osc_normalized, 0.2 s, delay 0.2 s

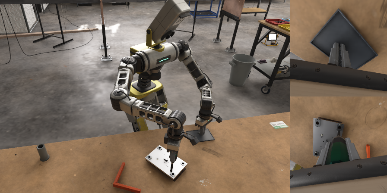R 547 -349 160, 3 2 -100, 53 -85 0, 35. L 463 14 16, 7 0 -100, 4 -100 0, 4. Base. Camera 944 -883 925, -62 55 -57, 65 76 2

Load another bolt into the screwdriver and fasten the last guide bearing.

[0.000, 0.000, 0.000, 0.000, 0.000, 0.000, 0.55, -0.025, -0.004, 0.001, 0.000, 0.000, 0.000, 0.88, 0.000, 0.000, 0.000]
